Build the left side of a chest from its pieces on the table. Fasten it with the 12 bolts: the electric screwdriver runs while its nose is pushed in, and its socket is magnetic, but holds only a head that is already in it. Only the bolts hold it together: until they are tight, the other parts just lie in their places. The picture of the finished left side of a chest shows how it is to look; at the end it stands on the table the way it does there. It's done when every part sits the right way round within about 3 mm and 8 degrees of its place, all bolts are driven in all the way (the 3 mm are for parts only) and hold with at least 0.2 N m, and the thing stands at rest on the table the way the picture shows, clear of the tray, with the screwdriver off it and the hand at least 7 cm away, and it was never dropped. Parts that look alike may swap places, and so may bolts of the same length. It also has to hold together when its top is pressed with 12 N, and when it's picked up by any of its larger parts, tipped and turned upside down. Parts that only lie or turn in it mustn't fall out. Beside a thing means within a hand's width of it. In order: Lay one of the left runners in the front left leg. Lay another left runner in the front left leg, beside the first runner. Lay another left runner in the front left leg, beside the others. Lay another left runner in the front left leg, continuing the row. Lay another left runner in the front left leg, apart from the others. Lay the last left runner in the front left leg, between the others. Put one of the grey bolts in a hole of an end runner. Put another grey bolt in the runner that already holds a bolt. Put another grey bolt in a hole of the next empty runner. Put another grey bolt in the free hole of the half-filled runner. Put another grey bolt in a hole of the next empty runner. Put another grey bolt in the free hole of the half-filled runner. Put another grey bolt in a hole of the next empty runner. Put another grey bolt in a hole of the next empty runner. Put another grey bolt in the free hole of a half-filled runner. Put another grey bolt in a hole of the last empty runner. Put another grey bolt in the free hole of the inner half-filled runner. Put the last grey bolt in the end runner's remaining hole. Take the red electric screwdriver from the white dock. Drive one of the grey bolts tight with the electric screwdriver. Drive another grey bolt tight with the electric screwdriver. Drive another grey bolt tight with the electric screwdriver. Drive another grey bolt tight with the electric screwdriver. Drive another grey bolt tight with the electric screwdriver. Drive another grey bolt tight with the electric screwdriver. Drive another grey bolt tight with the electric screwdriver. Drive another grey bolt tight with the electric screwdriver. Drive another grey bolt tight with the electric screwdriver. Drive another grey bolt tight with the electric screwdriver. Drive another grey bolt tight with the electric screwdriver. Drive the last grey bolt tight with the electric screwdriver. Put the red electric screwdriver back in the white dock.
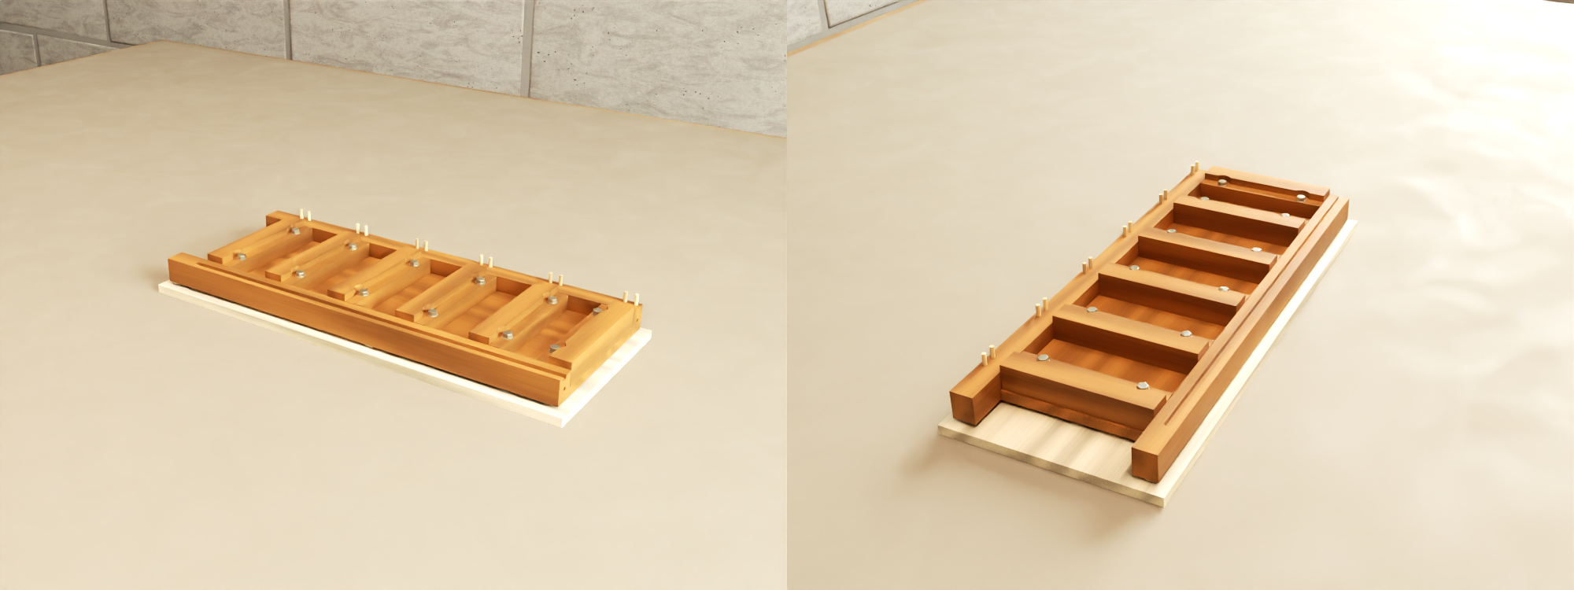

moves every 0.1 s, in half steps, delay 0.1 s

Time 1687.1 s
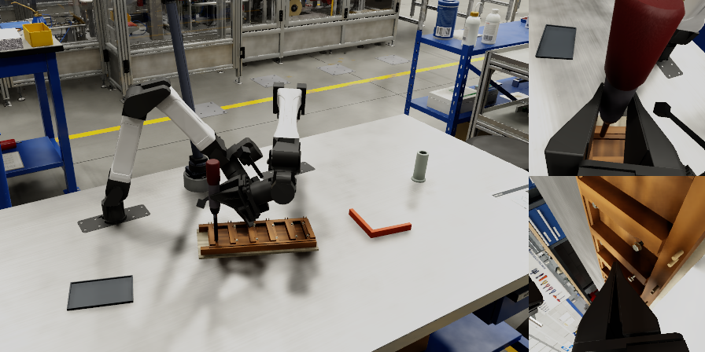C528 R495713557551562441470577556000 L472678543408540500495489599029

L487482502494504506500
hold
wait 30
L490484501
L498492499497502505500
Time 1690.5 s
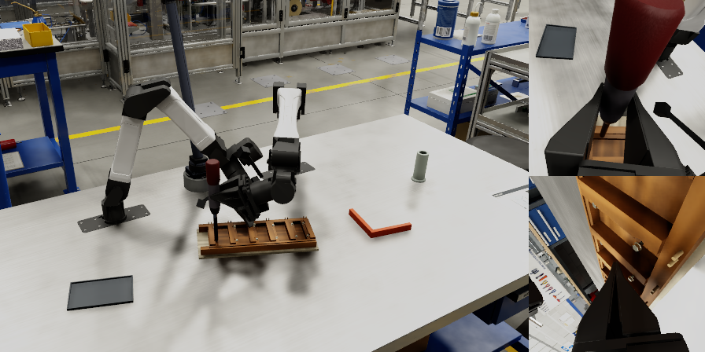C528 R495713557551562441470577556000 L472679543408540500495489599029

L504502497498502503500
L504514497500502500500
L505530498502502497500
L508550498505502491500
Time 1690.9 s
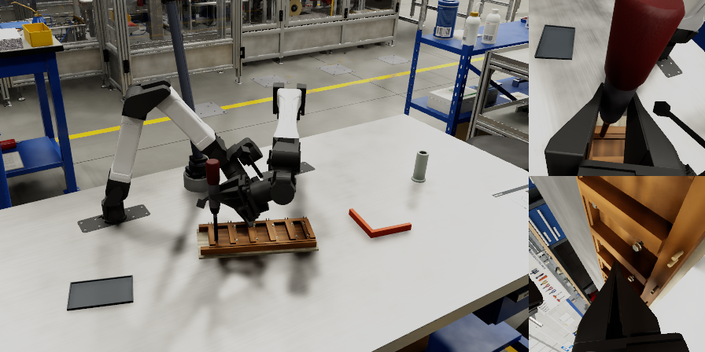C528 R495713557551562441470577556000 L473679543408540500496490599029

L510568499508500486500
L511586501510500483500
L512602502511500476500
L515616506513500473500
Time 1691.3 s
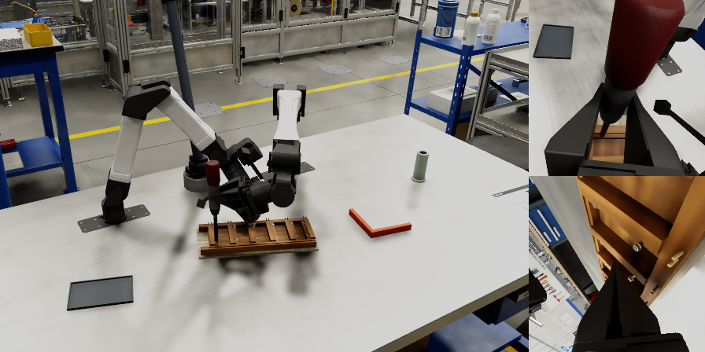C528 R495713557551562441470577556000 L473680543409541501496490599029

L518628505515500469500
L517634507517500466500
L517638507518500464500
hold
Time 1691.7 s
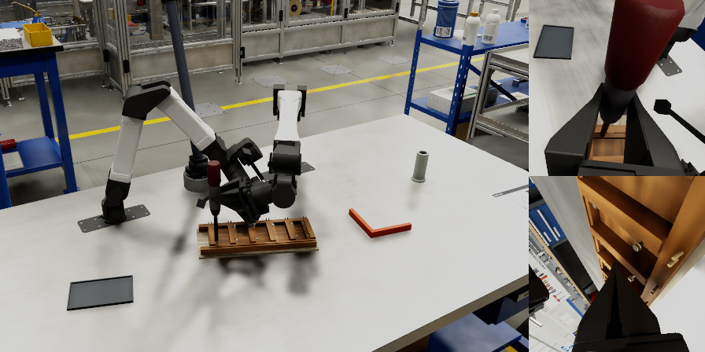C528 R495713557551562441470577556000 L473681543409540501496490599029

L519638506
hold
L514638508
hold
